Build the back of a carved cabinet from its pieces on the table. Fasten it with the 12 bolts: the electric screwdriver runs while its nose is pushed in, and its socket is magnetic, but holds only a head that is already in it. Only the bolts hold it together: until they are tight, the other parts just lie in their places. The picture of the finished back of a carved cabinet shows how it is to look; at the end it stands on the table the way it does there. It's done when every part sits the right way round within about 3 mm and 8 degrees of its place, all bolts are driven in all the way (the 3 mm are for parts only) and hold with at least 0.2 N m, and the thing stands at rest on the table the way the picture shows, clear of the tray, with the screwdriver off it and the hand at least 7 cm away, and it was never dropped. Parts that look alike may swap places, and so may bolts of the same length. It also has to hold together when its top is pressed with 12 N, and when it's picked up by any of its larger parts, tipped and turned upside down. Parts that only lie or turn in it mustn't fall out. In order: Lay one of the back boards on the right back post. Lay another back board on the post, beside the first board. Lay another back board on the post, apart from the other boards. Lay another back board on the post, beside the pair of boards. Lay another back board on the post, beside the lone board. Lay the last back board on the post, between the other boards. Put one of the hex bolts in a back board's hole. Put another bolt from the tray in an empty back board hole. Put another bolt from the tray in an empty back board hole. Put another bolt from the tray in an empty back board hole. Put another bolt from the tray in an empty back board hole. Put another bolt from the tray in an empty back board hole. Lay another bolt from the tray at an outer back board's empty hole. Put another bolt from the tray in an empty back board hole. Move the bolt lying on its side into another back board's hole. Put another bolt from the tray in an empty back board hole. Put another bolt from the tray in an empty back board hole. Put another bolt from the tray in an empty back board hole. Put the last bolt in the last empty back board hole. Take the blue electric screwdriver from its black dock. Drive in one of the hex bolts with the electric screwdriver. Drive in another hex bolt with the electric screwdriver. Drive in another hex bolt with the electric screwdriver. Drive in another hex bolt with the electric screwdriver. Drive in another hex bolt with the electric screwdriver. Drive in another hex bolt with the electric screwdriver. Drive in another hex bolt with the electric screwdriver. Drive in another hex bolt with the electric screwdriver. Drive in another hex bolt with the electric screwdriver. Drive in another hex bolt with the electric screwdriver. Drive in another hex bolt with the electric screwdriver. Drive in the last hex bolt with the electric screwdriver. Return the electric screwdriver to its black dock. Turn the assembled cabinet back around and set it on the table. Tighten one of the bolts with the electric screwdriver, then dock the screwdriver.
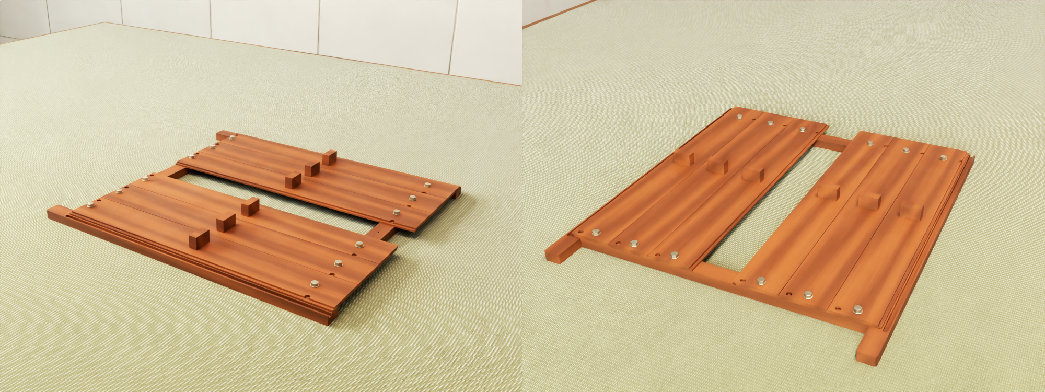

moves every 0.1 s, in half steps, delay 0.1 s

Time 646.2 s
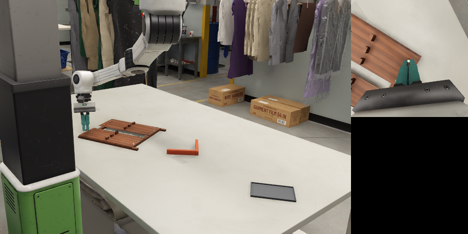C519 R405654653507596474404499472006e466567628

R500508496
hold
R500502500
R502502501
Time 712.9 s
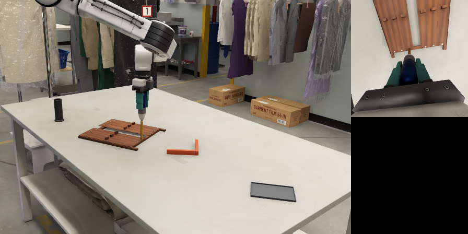C519 R471621642498600497542504591034e489536568

R522508536471500517500
R525512542468500519500
R527514543468500519500
R524512537471500517500
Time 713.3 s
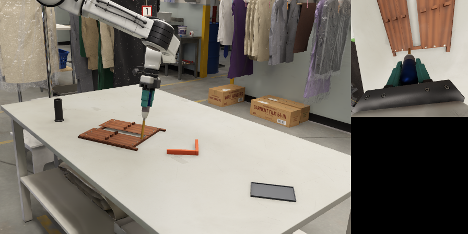C519 R475622649486597478540526588034e488536584

R515510528479500510500
R509500518491500504500
R505488507
R505478503509500496500
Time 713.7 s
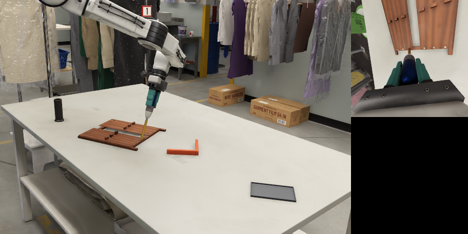C519 R479623655477590463537543582034e484537601

R504472505517500489500
R503470506526500484500
R502472505532500481500e523486431
R503476504531500480500
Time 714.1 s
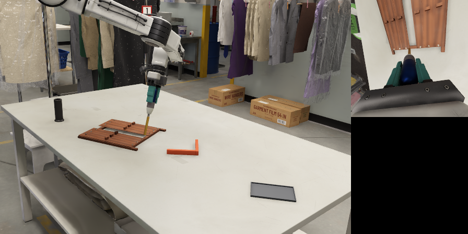C519 R480618656484595475540530587034e487534594

R501484503527500483500
R501492503523500487500
R501494503515500492500
R499498502509500496500
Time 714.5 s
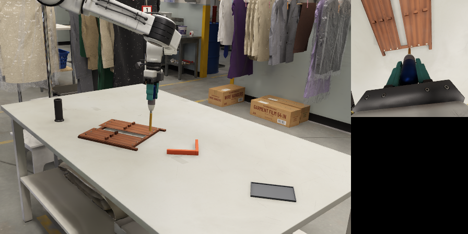C519 R480615657497600495542505590034e490532581

R500502500504500497500
R501502498501500498500
R500500500
R500500500
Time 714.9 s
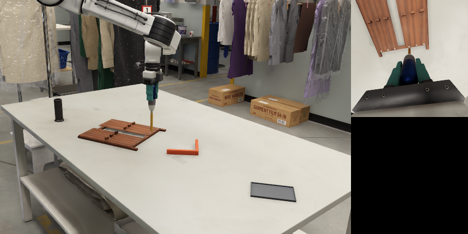C519 R480616657500600500542500591034e490532579

hold
hold
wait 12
R497498501
R495500502
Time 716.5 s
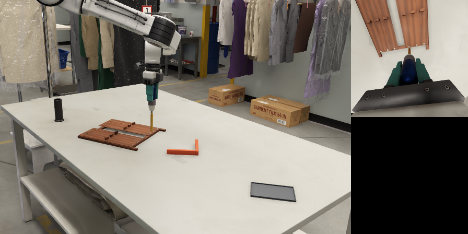C519 R480616657500600499542501591034e490532579

R492502503
R492502503
R492504503
R494506503
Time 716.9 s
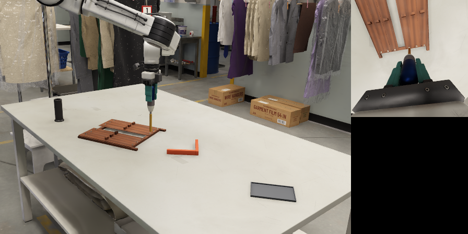C519 R479617658500600499542501591034e490533580

R496506503
R499504502503500499500
R500504500
R500504500500500500500
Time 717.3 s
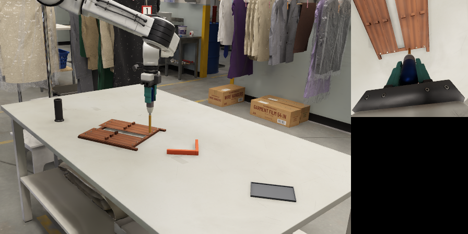C519 R478618658500600500542500591034e490534580

R500506500
R500508500
hold
R500506500
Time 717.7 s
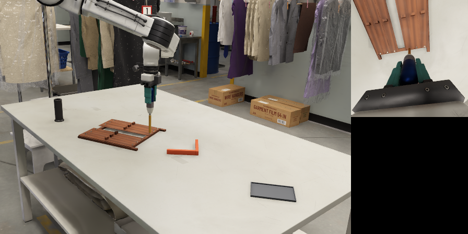C519 R478619658500600499542501591034e489534581

hold
hold
hold
hold
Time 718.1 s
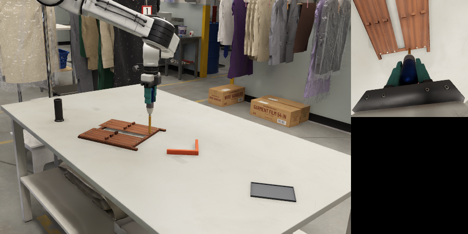C519 R478619658500600499542501591034e489534581

hold
hold
R500504500
R500506500
